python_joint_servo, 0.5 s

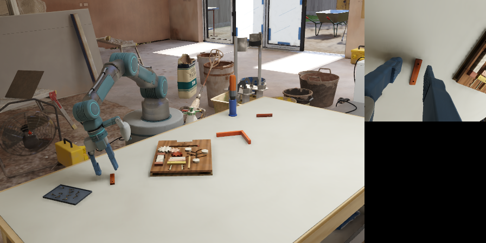R joints 58 55 55 16 77 -30, 459 -549 45, 16 25 -95, 51 81 30, 52. Torso joints 16. Base. Camera 1691 -1251 713, -71 62 -34, 67 74 -5
arm.servo_j([1.004, 0.966, 0.967, 0.277, 1.347, -0.527])
arm.gripper.move(0.052)
torso.move(0.016)
base.move(0.000, 0.000, 0.000)

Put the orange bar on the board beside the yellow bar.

arm.servo_j([1.010, 0.965, 1.021, 0.278, 1.298, -0.545])
arm.gripper.move(0.024)
